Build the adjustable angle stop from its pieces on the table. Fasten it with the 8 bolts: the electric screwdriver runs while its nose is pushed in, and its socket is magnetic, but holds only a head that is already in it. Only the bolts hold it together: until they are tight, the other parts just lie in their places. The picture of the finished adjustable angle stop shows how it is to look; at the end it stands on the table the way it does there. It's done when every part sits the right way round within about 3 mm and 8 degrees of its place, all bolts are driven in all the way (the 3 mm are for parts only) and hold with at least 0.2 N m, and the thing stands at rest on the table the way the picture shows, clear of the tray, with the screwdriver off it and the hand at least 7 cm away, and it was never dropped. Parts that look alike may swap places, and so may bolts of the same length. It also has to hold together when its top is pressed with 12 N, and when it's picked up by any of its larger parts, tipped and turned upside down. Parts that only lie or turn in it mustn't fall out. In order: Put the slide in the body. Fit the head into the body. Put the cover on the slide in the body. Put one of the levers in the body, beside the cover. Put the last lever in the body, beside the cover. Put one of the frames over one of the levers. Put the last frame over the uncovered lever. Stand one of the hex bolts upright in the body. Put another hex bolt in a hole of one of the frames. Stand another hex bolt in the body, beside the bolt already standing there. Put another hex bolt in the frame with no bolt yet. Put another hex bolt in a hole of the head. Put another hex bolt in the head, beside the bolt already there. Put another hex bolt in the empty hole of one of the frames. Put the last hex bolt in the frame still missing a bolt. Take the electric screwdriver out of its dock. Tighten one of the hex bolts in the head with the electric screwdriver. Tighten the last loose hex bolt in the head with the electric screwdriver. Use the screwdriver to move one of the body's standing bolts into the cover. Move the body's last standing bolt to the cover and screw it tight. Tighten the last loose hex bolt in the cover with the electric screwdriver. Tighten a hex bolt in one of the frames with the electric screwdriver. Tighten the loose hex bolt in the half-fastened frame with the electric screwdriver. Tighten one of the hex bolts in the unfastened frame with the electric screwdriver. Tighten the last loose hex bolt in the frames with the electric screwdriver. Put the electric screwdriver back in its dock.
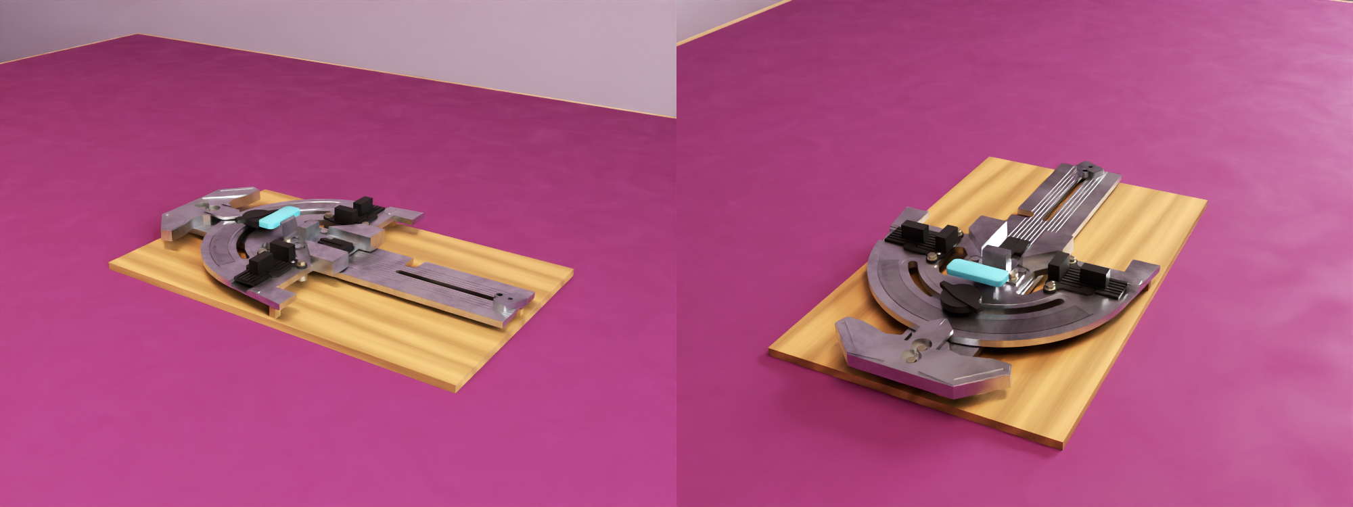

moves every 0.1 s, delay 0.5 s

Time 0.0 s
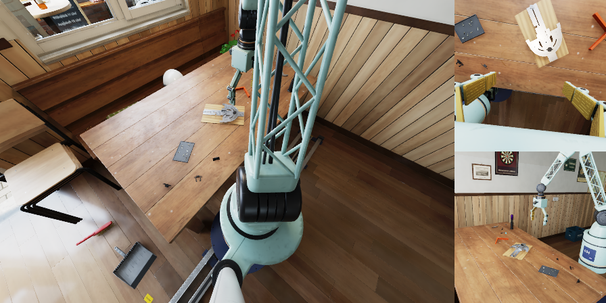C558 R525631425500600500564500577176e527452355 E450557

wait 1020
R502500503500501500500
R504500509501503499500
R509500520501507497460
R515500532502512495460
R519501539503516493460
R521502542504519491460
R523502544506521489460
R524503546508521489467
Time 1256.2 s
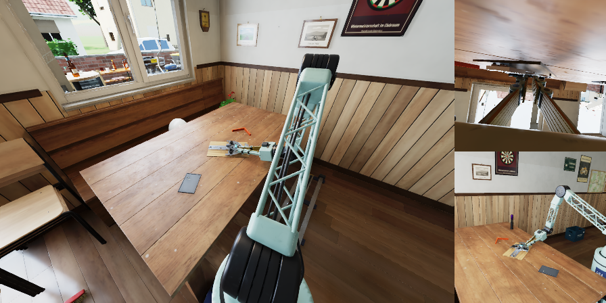C537 R529663475416529546452501412010e586525407 E444537

hold
hold
hold
hold
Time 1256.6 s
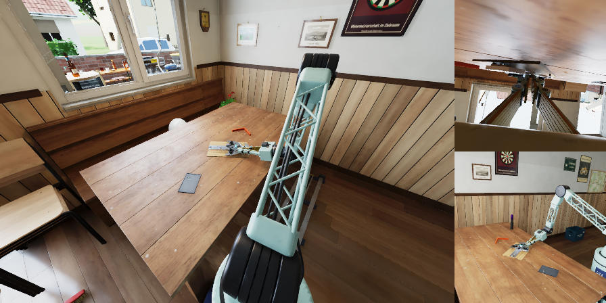C537 R529663475416529546452501412005e586525407 E444537

hold
hold
hold
hold
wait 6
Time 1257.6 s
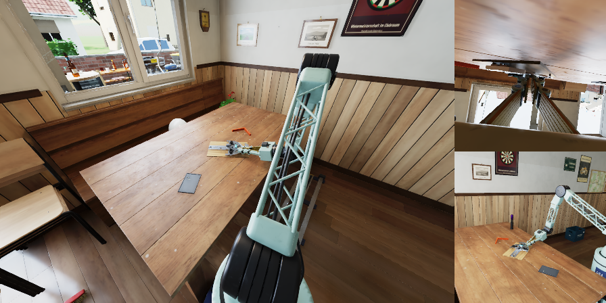C537 R529663475416529546452500412005e586525407 E444537

hold
hold
hold
hold
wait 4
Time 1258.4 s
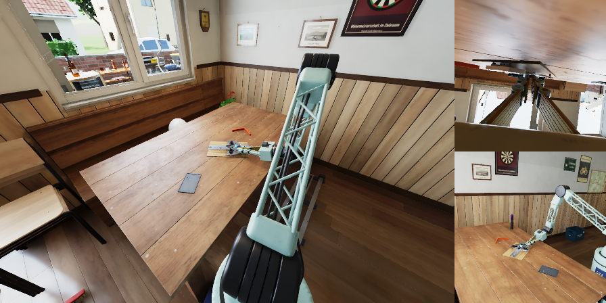C537 R529663475416529546452501412005e586525407 E444537

hold
hold
hold
hold
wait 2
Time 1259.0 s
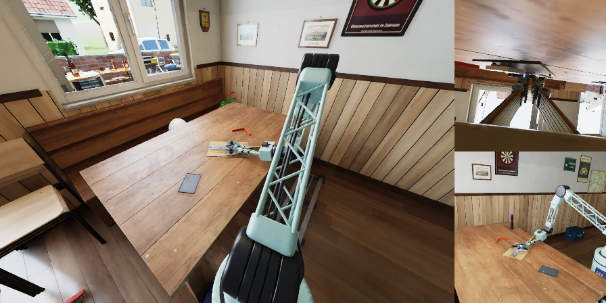C537 R529663475416529546452501412005e586525407 E444537

hold
hold
hold
hold
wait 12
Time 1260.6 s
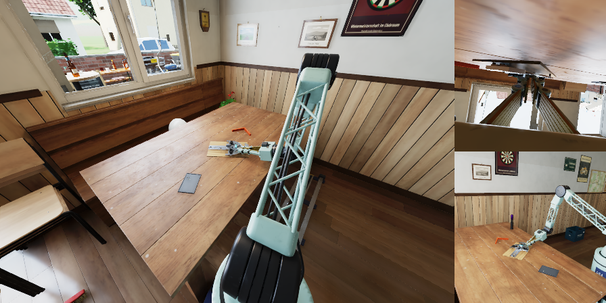C537 R529663475416529546452501412005e586525407 E444537

hold
hold
hold
hold
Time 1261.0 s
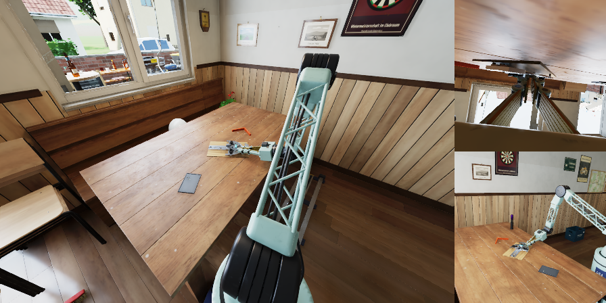C537 R529663475416529546452501412005e586525407 E444537

hold
hold
hold
hold
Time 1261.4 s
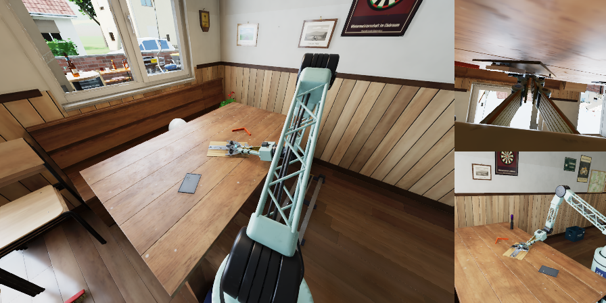C537 R529663475416529546452501412005e586525407 E444537

hold
hold
hold
hold
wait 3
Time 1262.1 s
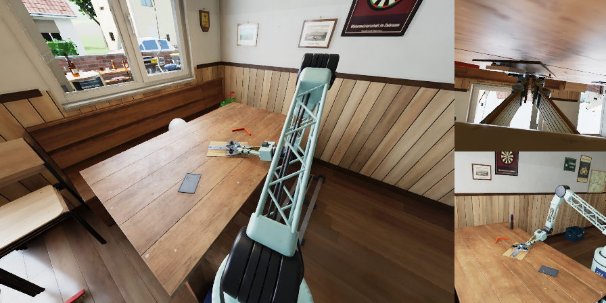C537 R529663475416529546452501412005e586525407 E444537

hold
hold
hold
hold
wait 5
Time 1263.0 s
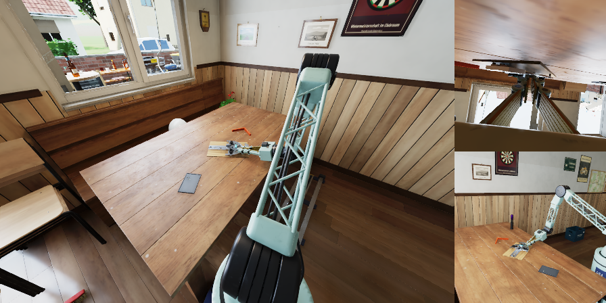C537 R529663475416529546452501412005e586525407 E444537

hold
hold
hold
hold
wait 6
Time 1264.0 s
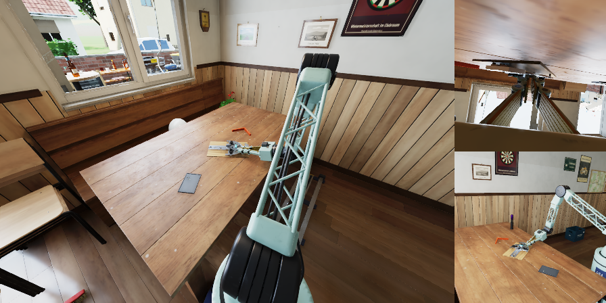C537 R529663475416529546452501412005e586525407 E444537

hold
R500498501
R500492501
R500487501502498498500
R501487501508491492500
R502489501514485486500
R503491502517481483500
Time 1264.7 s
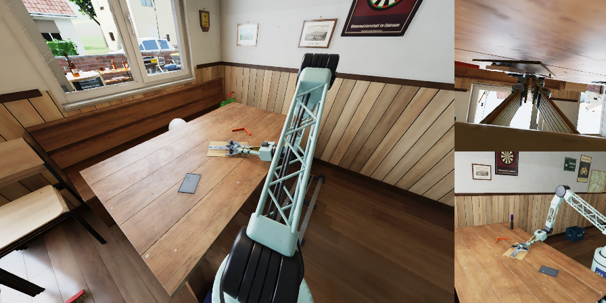C537 R529663475416529546452500412005e585525407 E444537

R504493503518480481500
R505496504519479481500
R505497504519479481500
R505498505518479481500
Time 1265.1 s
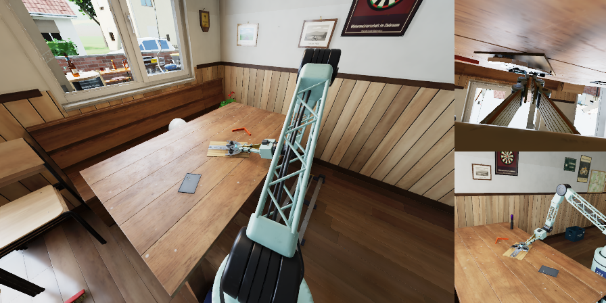C537 R529658475415532542460512409005e583519404 E444537

R505498505518479481500
R506498505517478481500
R506499505517477482500
R506498506516476482500
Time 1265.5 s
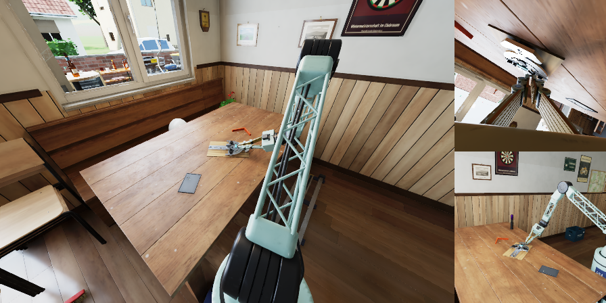C537 R531655477415545526496545411005e578513403 E444537

R506499506516476482500
R505500505515475483500
R505500505515475483500
R505500506514474483500
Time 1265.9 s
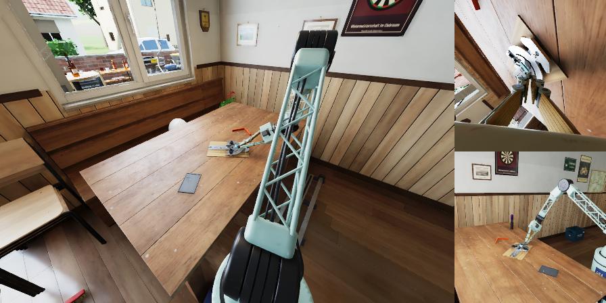C537 R533654479424564512543564436005e571507401 E444537

R506500505513473483500
R506501505512472484500
R505501505512472484500
R504501505511472484500
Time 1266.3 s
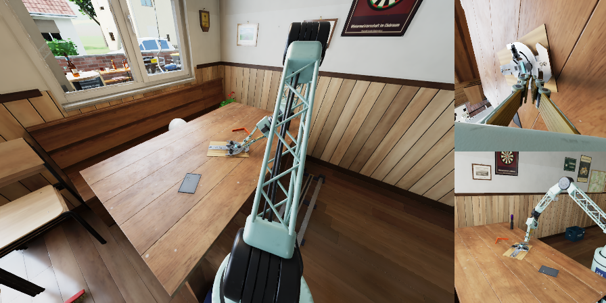C537 R536654481438579503576560475005e563503401 E444537

R505501505510471485500
R505501505509470485500
R505502505508470485500
R506502505507470485500
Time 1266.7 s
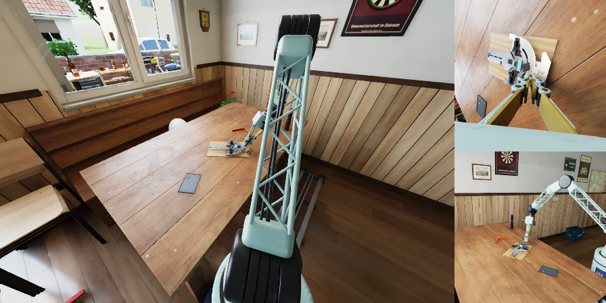C537 R538654483455589498588545515005e554499400 E444537

R506504504506471486500
R505506503504472488500
R503508501502476489500
R501510500501485493500
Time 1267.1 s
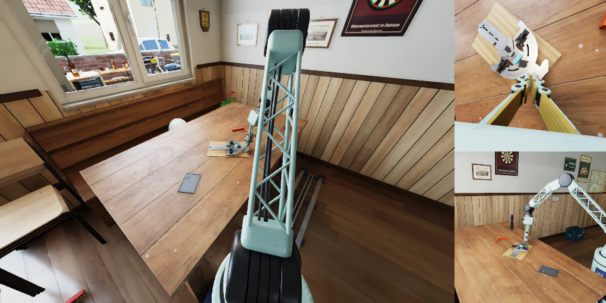C537 R541655485475597497578522559005e545496400 E444537

R499508499501493496500
R499505499500497498500
hold
hold
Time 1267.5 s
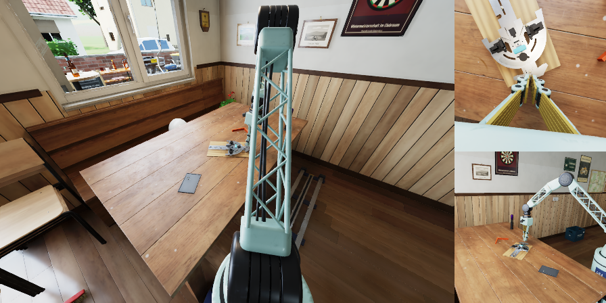C537 R544657487494600498547505588005e537496400 E444537

hold
hold
hold
hold
